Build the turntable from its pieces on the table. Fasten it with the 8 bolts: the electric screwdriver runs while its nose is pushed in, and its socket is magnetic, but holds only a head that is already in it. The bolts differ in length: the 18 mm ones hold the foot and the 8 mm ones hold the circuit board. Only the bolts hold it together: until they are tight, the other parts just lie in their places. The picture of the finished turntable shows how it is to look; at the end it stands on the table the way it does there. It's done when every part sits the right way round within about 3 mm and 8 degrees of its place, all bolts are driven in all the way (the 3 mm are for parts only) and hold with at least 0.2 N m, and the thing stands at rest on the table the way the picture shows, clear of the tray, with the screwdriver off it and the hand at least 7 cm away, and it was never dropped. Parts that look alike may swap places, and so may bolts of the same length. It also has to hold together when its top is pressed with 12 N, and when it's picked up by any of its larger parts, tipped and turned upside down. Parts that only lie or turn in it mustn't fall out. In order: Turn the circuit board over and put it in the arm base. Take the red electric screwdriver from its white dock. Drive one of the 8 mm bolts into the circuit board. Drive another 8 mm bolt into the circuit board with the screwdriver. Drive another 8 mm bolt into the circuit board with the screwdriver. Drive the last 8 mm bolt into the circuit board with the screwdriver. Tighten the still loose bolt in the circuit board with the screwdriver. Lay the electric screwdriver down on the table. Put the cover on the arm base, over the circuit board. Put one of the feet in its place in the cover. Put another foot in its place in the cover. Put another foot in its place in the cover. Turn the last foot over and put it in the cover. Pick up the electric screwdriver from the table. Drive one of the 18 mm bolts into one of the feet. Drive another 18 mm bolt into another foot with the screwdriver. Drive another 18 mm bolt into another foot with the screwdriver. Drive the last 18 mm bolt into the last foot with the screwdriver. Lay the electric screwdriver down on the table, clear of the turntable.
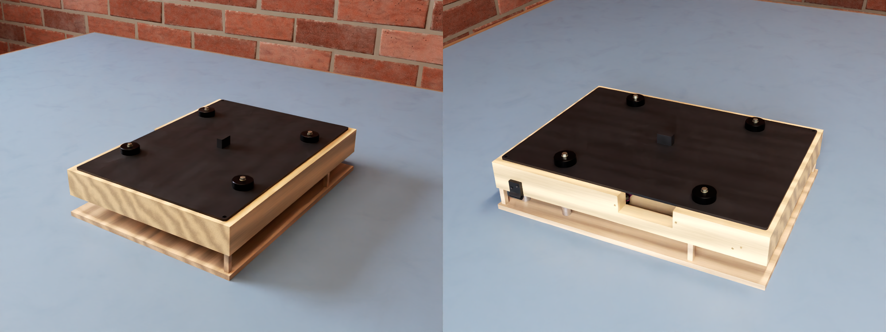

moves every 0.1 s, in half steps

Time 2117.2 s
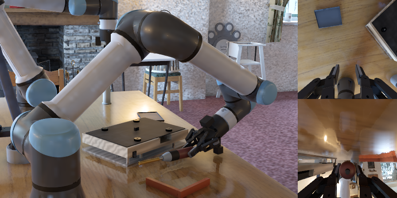C513 R528624590427548452555500417033 L455573699500600499506499400040

hold
hold
R500498500498500502500
hold
hold
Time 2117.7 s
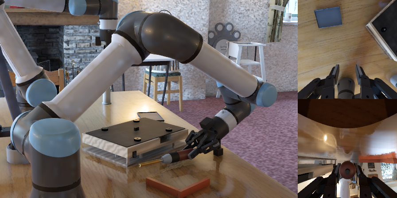C513 R528625590427548452555500417033 L455573699500600499506499400040

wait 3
R500500500
R500504500
R500508500
R500508500
R500508500
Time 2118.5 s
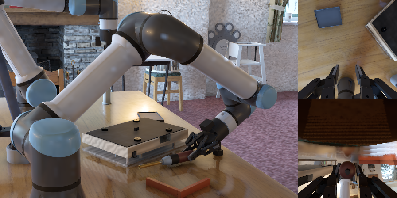C513 R528627590427548452555500417033 L455573699500600499506499400040

R500508500
R500508500
R500508500
R500508500
R500498500
hold
